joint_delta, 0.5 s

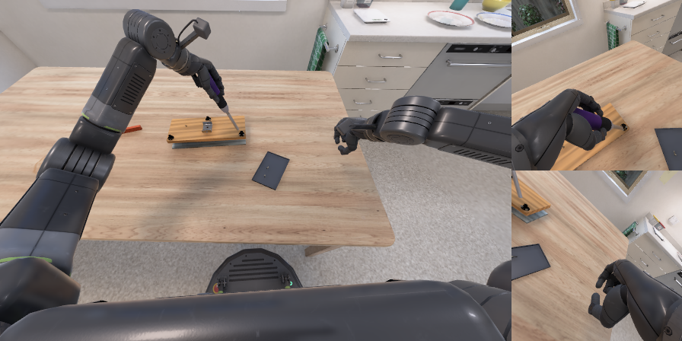R joints 110 73 -112 128 56 -62 65, 441 -286 143, 0 0 -100, 100 0 0, 2, tips 18 34 107, 18 60 108, 7 43 74, -10 40 66, -21 39 60. L joints 73 24 -43 83 58 -84 40, 606 85 224, -14 -33 -93, -98 16 9, 22, tips 16 -28 123, 24 -64 125, 5 -66 125, -10 -43 56, -22 -42 50. Torso joints 244. Base. Head -3 53. Camera 108 -6 558, 53 -3 -85, -6 -100 0

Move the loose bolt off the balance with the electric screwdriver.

R500500500500500500500501t500500500i499501500m500500499r500500500l500500500 L501499500499500500500485t501479494i497511497m501510496r500500500l500500500 B500500500
